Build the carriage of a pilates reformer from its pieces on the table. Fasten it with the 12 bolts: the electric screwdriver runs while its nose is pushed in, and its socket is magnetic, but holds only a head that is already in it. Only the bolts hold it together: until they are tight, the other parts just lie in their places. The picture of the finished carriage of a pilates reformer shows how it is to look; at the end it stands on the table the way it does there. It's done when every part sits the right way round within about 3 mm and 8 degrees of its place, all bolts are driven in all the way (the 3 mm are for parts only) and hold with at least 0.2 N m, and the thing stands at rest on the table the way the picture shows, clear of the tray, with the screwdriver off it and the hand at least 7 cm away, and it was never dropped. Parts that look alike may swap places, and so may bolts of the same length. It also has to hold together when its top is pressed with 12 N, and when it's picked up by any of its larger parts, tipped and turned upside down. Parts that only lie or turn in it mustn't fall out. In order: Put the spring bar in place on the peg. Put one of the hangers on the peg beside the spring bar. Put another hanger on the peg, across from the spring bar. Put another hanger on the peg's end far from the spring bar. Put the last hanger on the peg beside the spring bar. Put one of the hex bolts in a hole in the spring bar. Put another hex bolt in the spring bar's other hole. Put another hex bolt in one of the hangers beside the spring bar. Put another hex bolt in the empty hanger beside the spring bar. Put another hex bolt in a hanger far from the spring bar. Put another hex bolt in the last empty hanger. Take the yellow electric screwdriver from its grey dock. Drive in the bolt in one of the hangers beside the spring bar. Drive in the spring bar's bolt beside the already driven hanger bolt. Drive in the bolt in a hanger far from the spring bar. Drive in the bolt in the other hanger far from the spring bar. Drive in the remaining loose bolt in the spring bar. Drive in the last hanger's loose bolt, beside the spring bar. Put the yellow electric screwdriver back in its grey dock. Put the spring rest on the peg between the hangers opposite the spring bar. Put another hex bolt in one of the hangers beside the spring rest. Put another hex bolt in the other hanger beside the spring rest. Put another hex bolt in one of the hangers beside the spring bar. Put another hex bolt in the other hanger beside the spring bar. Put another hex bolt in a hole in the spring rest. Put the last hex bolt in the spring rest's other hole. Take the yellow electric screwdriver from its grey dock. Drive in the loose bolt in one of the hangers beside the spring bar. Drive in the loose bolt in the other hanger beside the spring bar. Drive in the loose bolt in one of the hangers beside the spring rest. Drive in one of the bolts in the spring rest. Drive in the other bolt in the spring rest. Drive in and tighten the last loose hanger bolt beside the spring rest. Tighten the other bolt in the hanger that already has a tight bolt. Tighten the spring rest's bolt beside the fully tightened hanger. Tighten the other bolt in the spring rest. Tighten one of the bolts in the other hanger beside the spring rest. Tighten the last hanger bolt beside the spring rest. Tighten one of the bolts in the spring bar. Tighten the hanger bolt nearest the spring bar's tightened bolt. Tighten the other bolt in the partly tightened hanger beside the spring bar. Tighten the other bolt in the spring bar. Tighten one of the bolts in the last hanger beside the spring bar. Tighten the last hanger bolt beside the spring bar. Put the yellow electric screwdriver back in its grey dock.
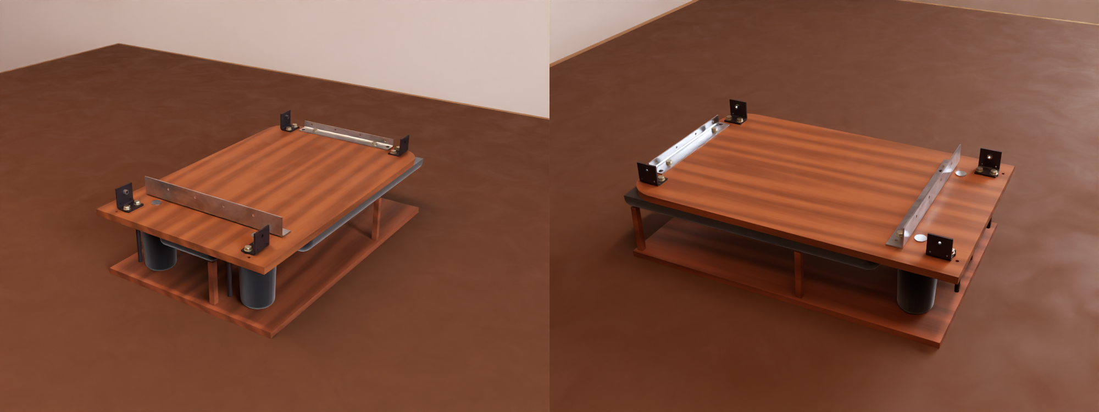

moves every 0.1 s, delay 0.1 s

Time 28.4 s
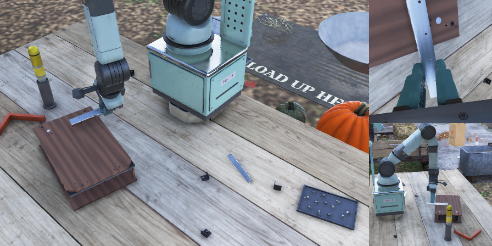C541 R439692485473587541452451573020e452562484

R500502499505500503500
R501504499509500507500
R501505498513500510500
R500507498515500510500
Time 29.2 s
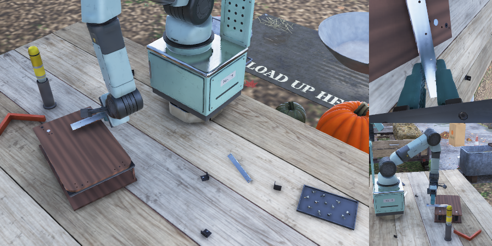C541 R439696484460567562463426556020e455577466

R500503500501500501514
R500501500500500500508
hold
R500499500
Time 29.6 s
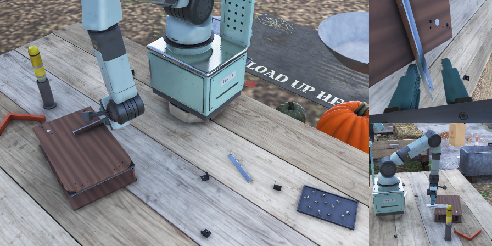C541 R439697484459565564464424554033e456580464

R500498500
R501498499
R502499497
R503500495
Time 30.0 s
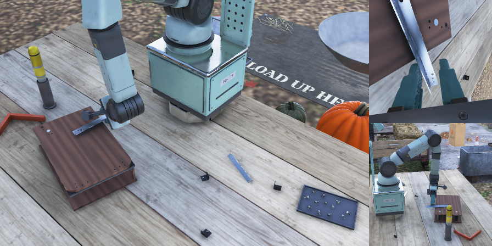C541 R439697484459565564464424554028e456579464

R504500494
R505500493
R506499492499500499500
R505498492496500498500
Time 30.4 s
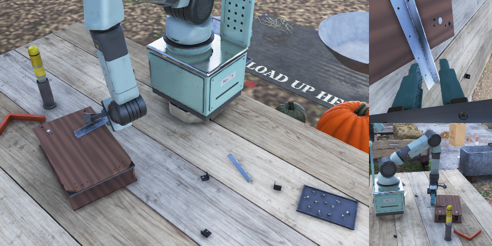C541 R441697482459565564464424554028e457579463

R504495493492500495500
R503492495487500491500
R502489496482500488523
R499488497478500486500
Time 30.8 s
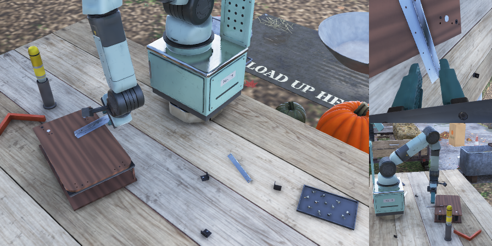C541 R442694479465577554458436564028e456573468

R495488497477500485500
R488489497478500485500
R482491498478500485500
R477492498478500486500
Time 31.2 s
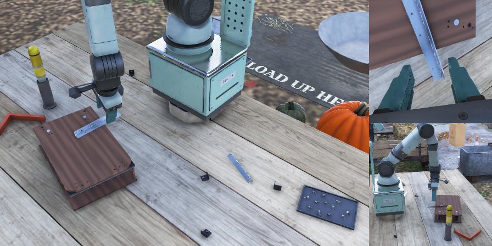C541 R440690478483595527448468579051e452559489

R476493498480500487500
R480495498485500490500
R486496498489500493500
R493498499494500496500
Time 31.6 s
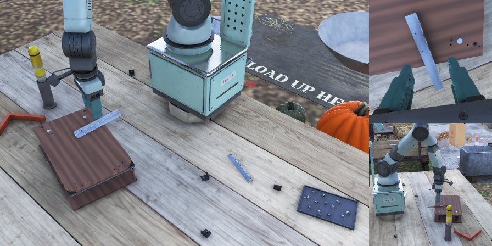C541 R431687477499600502445498583051e443557512

R498499500
hold
R500500500
hold
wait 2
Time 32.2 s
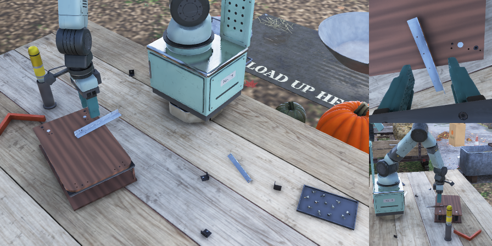C541 R430687476502600499445502583051e441558518

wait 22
R500500500500501500500
R500500500500505500500
R501500500500510500500
R502500499500520500500
R502501499501529500500
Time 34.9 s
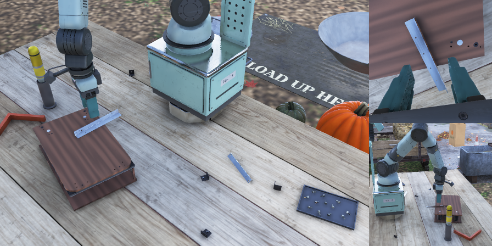C541 R430687476502600499453502588051e442558517

R502502500501535500500
R502502500501537500482
R502502499501539500500
R502502499500539500500
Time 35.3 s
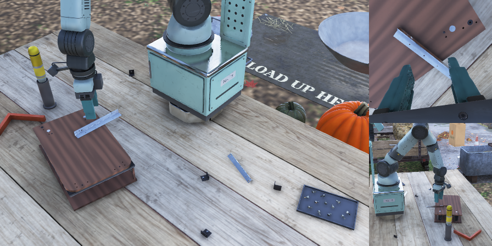C541 R431688476501600499502501600051e445556511

R503502499500539500500
R503502499501538500500
R502502499501539500500
R502502499501540500500
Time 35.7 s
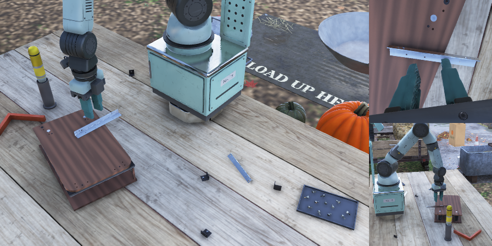C541 R432688476501600500554500584033e448555505

R502502499500540500500
R503502499500538500500
R503503500500539500500
R502503500501539499500
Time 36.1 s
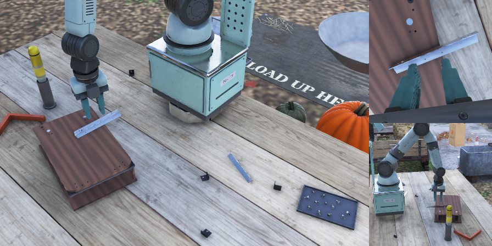C541 R433689475500600500590500543033e452554500

R502503500501539499500
R502502500501539500500
R503502499500539501500
R502502499500538500500
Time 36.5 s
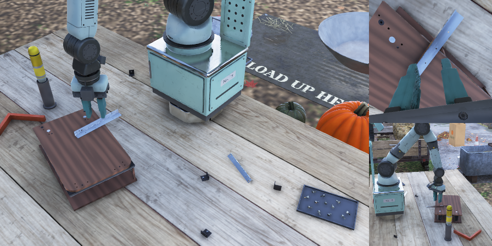C541 R434690475501600501599499488033e454555495

R502503499500538500500
R502503499500537500500
R502506499500531500500
R501509500500525500500
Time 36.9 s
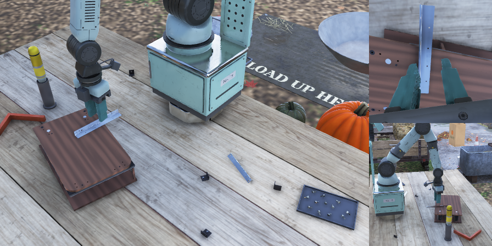C541 R435692475500600500579500439033e456555490

R501512500500515500500
R501513500500507500500
R501510500
R500505500
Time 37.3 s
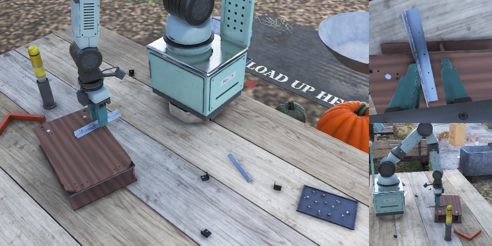C541 R435696475501600500566500425033e455559487

R500502500
hold
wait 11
R499501500
hold
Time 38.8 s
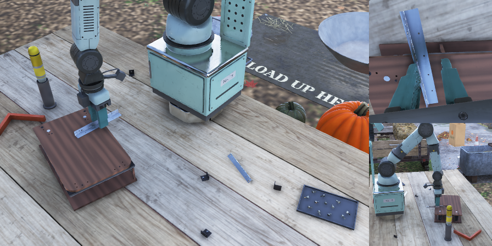C541 R435697475501600500567500425033e454560486

R498501501
R498501502
R498502504
R498502504
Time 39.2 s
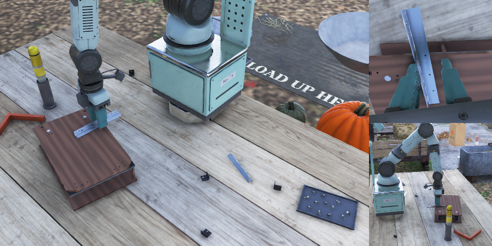C541 R435698475501600500567500425033e453560487

R499503503
R499504501
R499505501
R499505501
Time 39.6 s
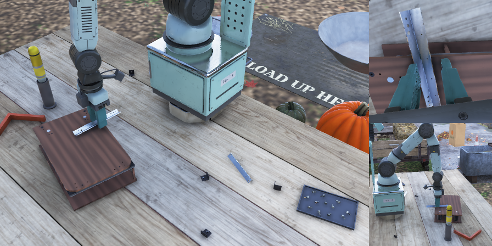C541 R434699476501600500567500425033e452561487

R500504500
R500503499
R500502499
hold
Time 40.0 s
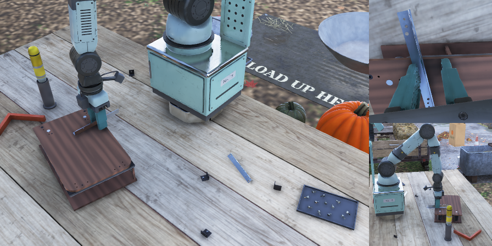C541 R434700476501600500567500425033e450562487

R500498500
R499497501
R498496503
R497497505
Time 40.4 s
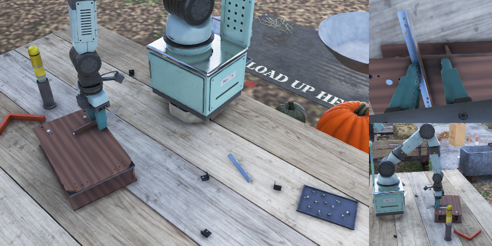C541 R434700476501600500567500425033e450562487

R497497505
R497498504
hold
hold
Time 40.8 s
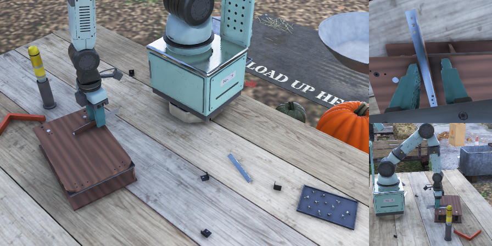C541 R433699478501600500567500426033e450561489

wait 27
R500500500500500500468
hold
hold
hold
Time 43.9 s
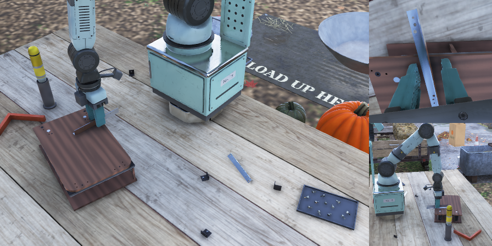C541 R432699478501600500567500425029e450561489

hold
hold
R500498500
R500495500500501500500
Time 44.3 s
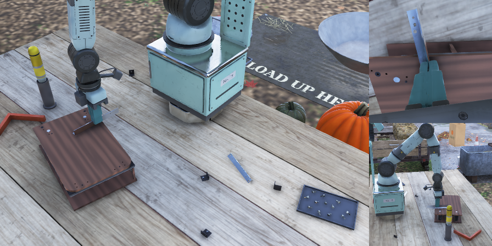C541 R432699478501600500567500425000e450561489

R499489499500506500500
R497481499500513500500
R494475499500522500500
R492470499500531500500
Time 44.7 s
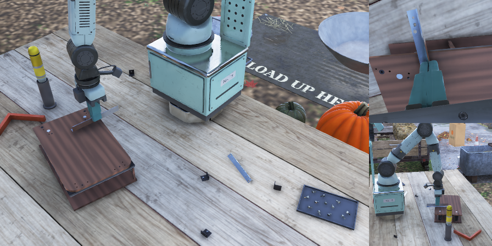C541 R432695478501600500560500420000e453558490

R491469499500537500500
R491468499500540500500
R491468500500541500500
R491468500500540500500
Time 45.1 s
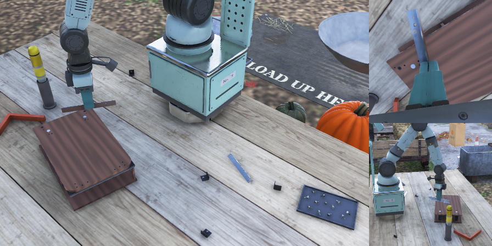C541 R428682478501600500515500401000e464551490

R491469500500540500500
R491469500500540500500
R492471500501539499500
R492470499500540500500
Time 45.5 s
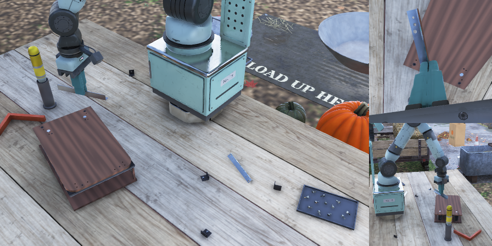C541 R425669478501600500459500409000e474546490

R492473499500541500500
R491479499500541500500
R490492499501540500500
R490507499500539500500
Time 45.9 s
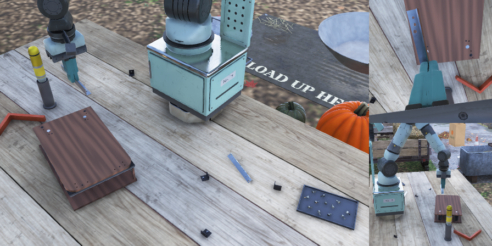C541 R421658477501600500416500446000e480544490

R489519498500540500500
R488527499500540500500
R487531499500541500500
R488531501500540500500
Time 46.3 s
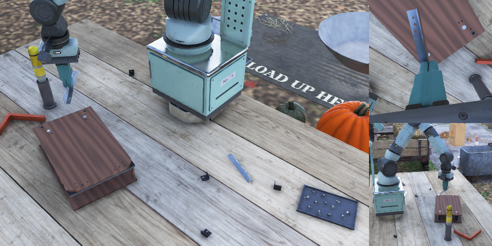C541 R417664477501600500400501499000e477550481

R490529500500540501500
R491528499500540501500
R491529499500539500500
R491527500500534500500
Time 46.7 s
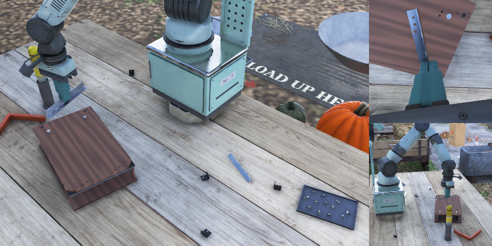C541 R413677477500600500416500554000e470561471

R493524500500527500500e491523484
R495517500500517501500
R498509500500509501500
R499503500
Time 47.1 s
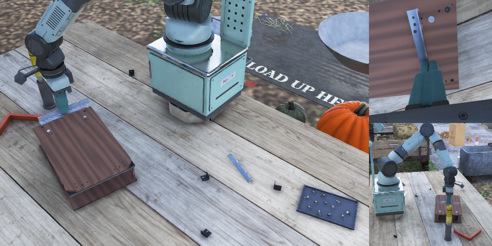C541 R410687477500600500443500582000e466570464

R500501500
hold
hold
hold
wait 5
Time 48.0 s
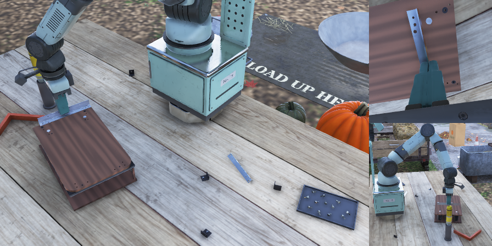C541 R409688477500600500445500584000e466571464

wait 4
R500504500
R500509500
R500515500
R499518500499499500500
R499518501
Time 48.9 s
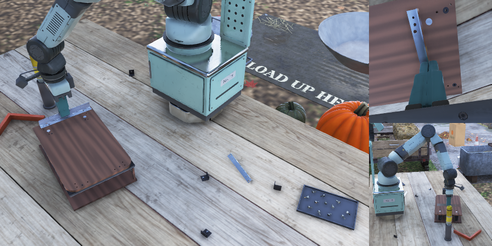C541 R409691477500600500445500584000e464573463

R500514500500500500500
R501511500
R501507500
R500504500
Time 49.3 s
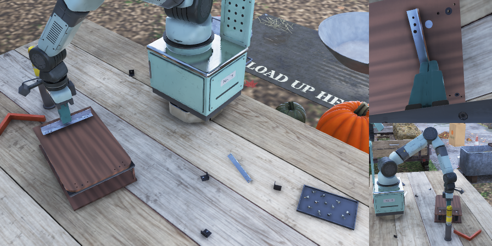C541 R409697477500600500445500583000e461576463

hold
R499501500
R499501500
R500502500
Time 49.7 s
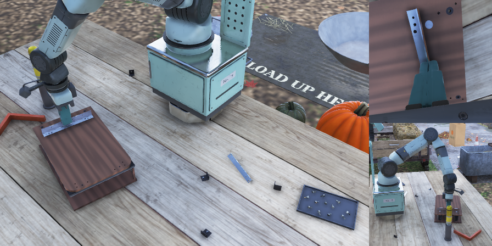C541 R409698477500600500445500584000e460577462

hold
hold
R500501500
hold
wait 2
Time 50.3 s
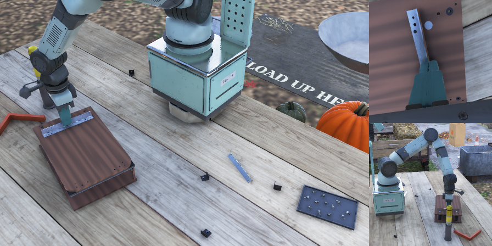C541 R409699477500600500445500584000e460577462

hold
Re493493510
hold
hold
hold
